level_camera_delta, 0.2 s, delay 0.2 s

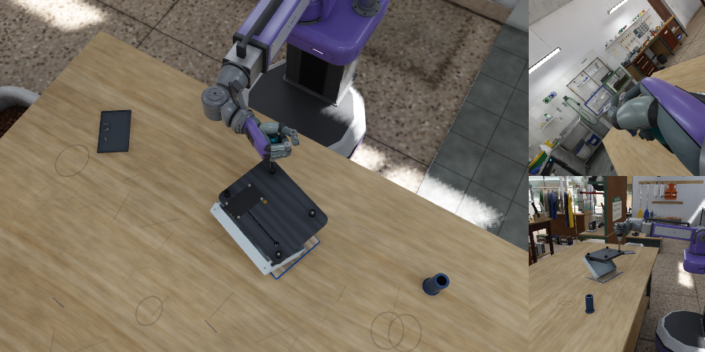R 67 948 493, 100 4 -2, -1 -8 -100, 0, tips 36 65 102, 18 32 74, 6 29 74, -8 26 68, -19 28 69. Base. Camera 1300, -2 92 39, 100 2 0

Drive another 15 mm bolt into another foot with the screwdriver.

R500503500500500499500t498501500i500499499m500500500r500500497l501500484 B500500500
